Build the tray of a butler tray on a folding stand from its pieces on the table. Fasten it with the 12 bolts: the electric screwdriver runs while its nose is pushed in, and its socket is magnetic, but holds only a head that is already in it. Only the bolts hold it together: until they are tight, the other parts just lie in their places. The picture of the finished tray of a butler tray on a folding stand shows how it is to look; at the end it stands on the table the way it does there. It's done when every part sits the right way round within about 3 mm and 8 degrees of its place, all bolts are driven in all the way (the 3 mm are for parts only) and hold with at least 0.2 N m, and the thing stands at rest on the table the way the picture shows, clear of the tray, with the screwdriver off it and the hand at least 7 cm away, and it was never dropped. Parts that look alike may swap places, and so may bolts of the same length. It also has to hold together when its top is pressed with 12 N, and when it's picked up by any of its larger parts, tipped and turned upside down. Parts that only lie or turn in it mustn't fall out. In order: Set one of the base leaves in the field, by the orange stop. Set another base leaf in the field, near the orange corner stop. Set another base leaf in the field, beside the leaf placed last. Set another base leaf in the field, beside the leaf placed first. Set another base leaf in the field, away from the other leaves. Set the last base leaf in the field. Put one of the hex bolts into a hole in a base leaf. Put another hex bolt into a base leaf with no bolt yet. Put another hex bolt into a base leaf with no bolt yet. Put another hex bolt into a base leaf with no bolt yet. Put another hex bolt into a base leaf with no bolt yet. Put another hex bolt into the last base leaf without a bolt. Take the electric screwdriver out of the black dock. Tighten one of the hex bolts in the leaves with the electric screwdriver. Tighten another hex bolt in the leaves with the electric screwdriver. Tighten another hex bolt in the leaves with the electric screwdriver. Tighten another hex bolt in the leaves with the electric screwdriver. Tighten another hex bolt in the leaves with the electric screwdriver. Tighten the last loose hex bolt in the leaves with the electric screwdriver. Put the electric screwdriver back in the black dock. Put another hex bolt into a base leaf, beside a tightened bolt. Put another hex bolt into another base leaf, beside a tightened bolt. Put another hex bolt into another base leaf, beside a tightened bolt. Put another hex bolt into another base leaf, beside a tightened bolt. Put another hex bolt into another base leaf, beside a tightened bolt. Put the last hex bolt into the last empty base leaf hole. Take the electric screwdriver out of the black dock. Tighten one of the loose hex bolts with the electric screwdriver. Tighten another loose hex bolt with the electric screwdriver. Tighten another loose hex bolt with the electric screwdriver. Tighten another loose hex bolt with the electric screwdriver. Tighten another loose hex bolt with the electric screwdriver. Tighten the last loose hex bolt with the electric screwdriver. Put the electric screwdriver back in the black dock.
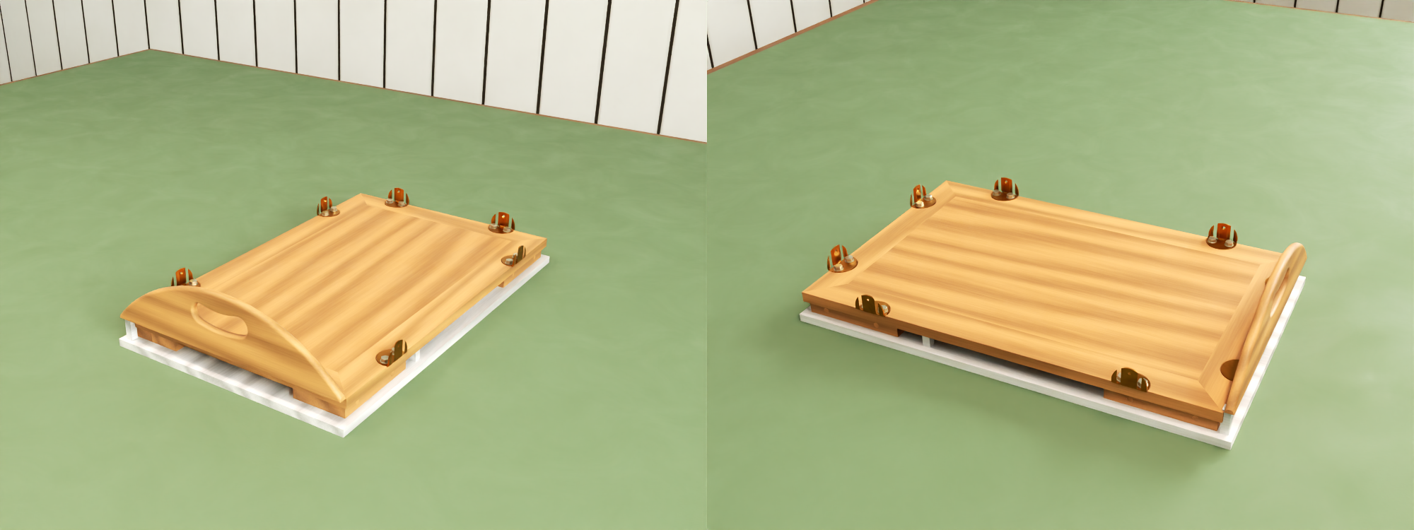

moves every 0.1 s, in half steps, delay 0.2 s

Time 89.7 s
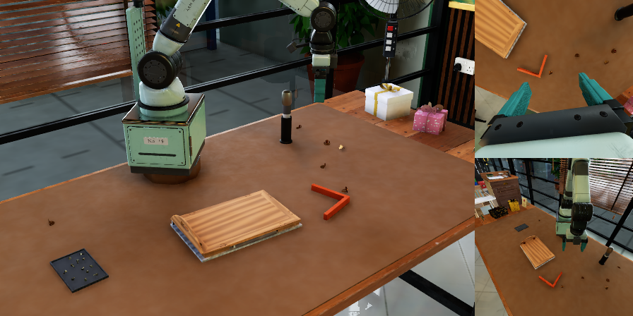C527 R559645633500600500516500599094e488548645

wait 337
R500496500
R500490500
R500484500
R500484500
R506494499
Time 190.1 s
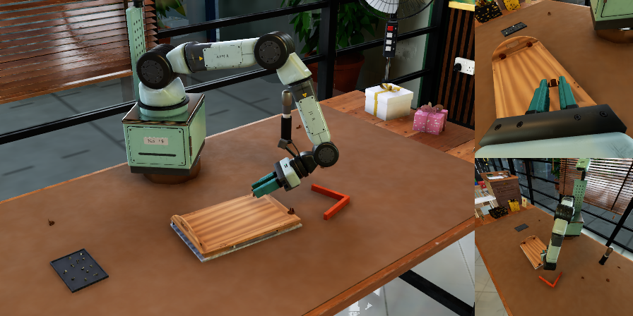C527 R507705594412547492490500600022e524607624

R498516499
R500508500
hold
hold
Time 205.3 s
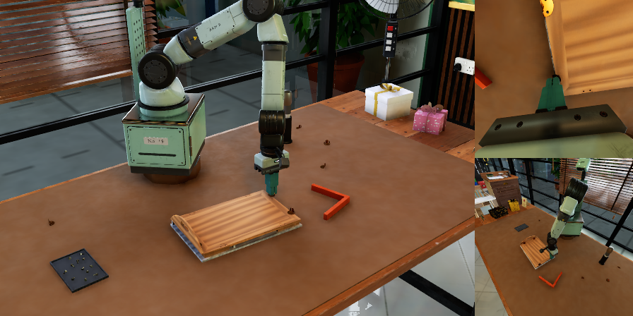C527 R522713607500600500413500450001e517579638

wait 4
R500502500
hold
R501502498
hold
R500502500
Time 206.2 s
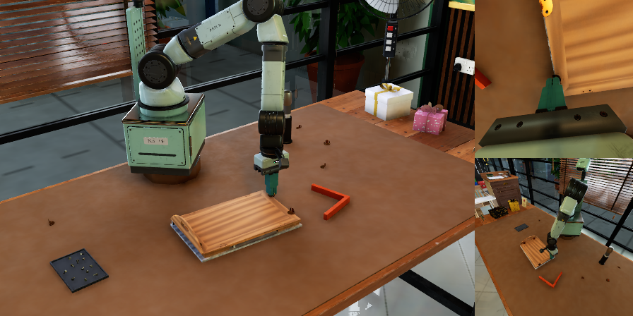C527 R522714607500600500413500450001e517579638

hold
R498502499
R498502499
R497502498
hold
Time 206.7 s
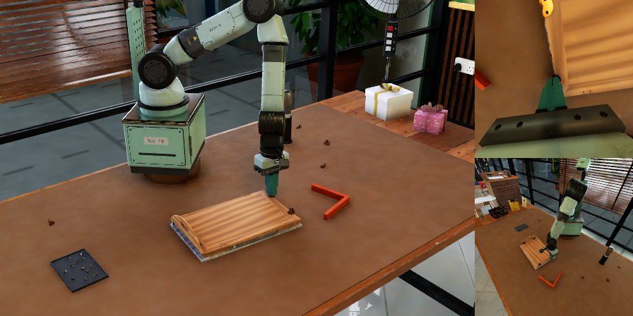C527 R522714607500600499414500450001e517579638

R496504499
hold
R496502499
hold
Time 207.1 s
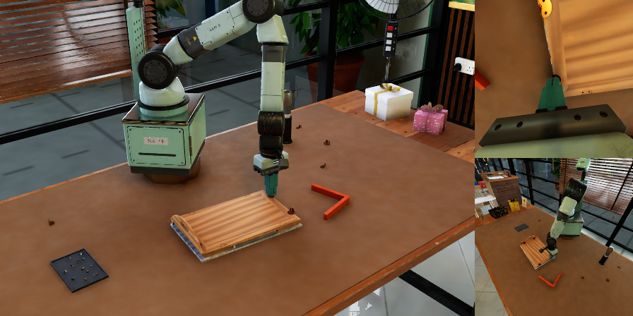C527 R522714607500600499413500450001e517579637

hold
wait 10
R500502500502500501514
R500502500502500501507
hold
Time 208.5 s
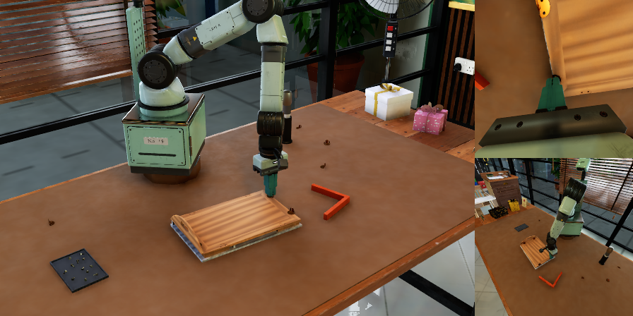C527 R521714607500600499413500450001e517579637

R500502500
hold
hold
hold
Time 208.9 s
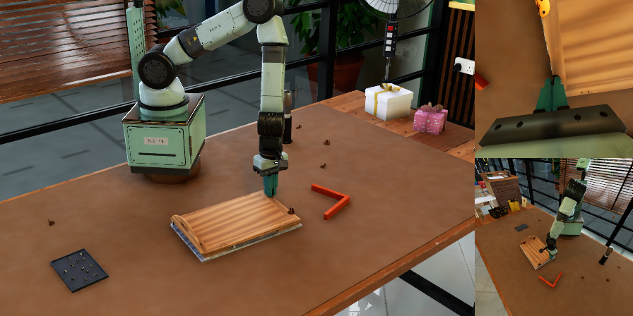C527 R521714607500600500413500450005e517580637

R500498500
hold
R500498500
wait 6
R498500499
hold
R498500499
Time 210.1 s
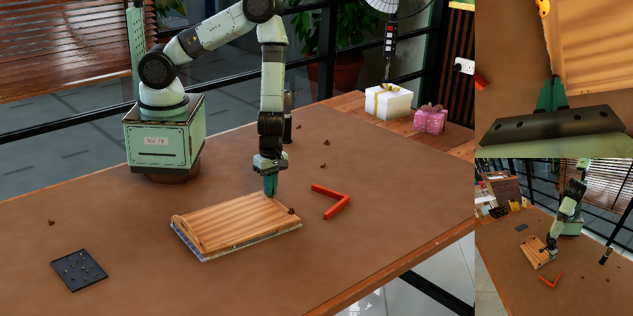C527 R521714607500600500413500450005e517580637

R498500499
hold
R498500499
hold
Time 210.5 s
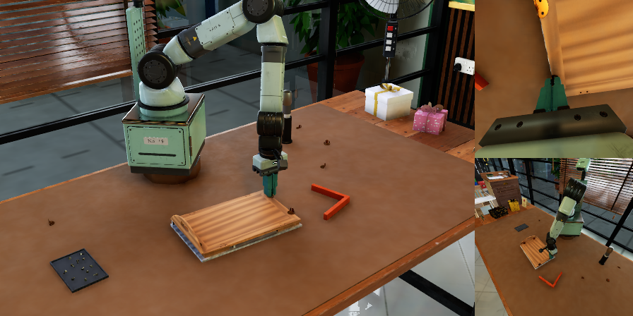C527 R521714606499600500413500450005e517579637

hold
hold
hold
hold
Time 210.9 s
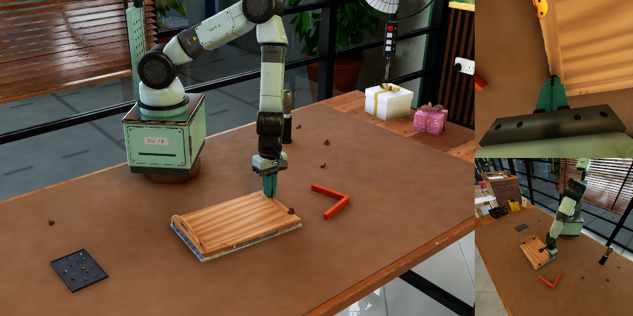C527 R521714606500600500413500450006e517579636

hold
hold
hold
hold
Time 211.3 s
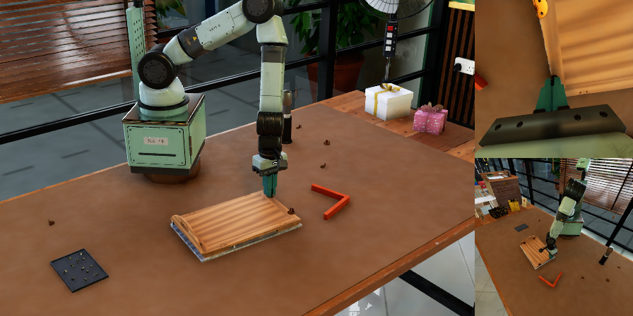C527 R521714606500600500413500450005e517579636

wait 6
R502498501
R503496502
R502494501
R500492500
R500488500
